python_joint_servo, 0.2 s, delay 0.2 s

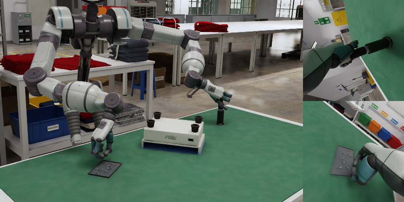R joints 75 28 -68 75 23 -94 108, 844 -224 31, 5 2 -100, 44 -90 0, 0, tips 24 44 134, 27 72 136, 8 54 93. L joints 74 76 -83 109 4 -89 37, 586 674 155, -20 89 -40, -98 -19 7, 0, tips 82 -119 98, 32 -63 106, 7 -59 95. Torso joints 499. Base. Camera 2296 -789 715, -84 47 -26, 48 88 3
right.servo_j([1.310, 0.488, -1.184, 1.310, 0.402, -1.637, 1.877])
right.gripper.move(0.000)
right.move_thumb(0.024, 0.044, 0.134)
right.move_index(0.027, 0.072, 0.136)
right.move_middle(0.008, 0.054, 0.093)
left.servo_j([1.283, 1.328, -1.440, 1.896, 0.074, -1.557, 0.642])
left.gripper.move(0.000)
left.move_thumb(0.082, -0.119, 0.098)
left.move_index(0.032, -0.063, 0.106)
left.move_middle(0.007, -0.059, 0.095)
torso.move(0.499)
base.move(0.000, 0.000, 0.000)

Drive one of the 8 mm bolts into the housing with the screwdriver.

right.servo_j([1.314, 0.460, -1.188, 1.255, 0.394, -1.605, 1.863])
right.gripper.move(0.001)
right.move_thumb(0.024, 0.045, 0.134)
left.servo_j([1.283, 1.331, -1.440, 1.905, 0.074, -1.553, 0.644])
left.move_thumb(0.083, -0.118, 0.098)
left.move_index(0.032, -0.062, 0.102)
left.move_middle(0.007, -0.059, 0.090)
